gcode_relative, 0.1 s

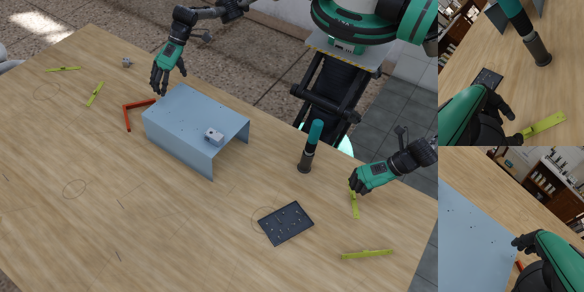R 557 -380 200, 0 0 -100, 100 0 0, 96, tips 15 -12 123, 21 106 124, 4 106 125, -13 107 122, -28 104 102. L 466 294 67, 0 0 -100, -61 79 0, 12, tips 15 -28 124, 15 -65 125, 7 -44 75, -10 -40 66, -21 -39 60. Base. Camera 1194 304 1013, -49 -38 -78, -60 80 -1

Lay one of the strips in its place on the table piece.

T2 G91 G1 X0.0 Y0.0 Z-5.0 A0.0 B0.0 C0.0 S11.8
